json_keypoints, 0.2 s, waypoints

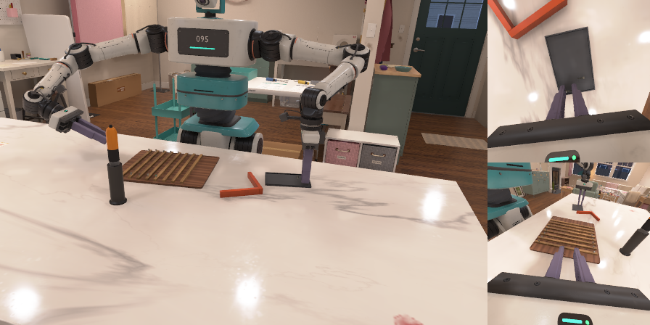R 450 -230 97, -22 87 -44, 97 24 0, 25. L 355 448 23, 0 0 -100, -98 -19 0, 16. Base. Camera 1454 561 495, -89 -26 -37, -30 95 4
{"right": {"points": [476.3, -335.0, 149.7, 428.8, -235.7, 97.0, 472.0, -225.0, 97.0]}, "left": {"points": [355.6, 447.8, 143.1, 337.3, 444.7, 23.2, 373.1, 451.8, 23.1]}, "base": [0.0, 0.0, 0.000]}

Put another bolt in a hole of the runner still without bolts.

{"right": {"points": [476.0, -334.9, 150.0, 428.4, -235.6, 97.3, 471.6, -224.9, 97.3]}, "left": {"points": [344.1, 438.0, 145.1, 327.2, 442.0, 25.2, 360.6, 435.3, 25.1]}, "base": [-0.2, 0.0, 0.000]}
